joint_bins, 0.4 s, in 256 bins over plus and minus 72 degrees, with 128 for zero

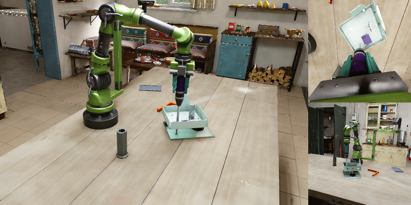R joints 19 11 28 98 -30 86 59, 382 39 987, 0 1 -100, 96 28 0, 38. Camera 668 -895 1361, -36 84 -41, 91 41 4

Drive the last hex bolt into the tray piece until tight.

128 128 128 128 128 128 128 75
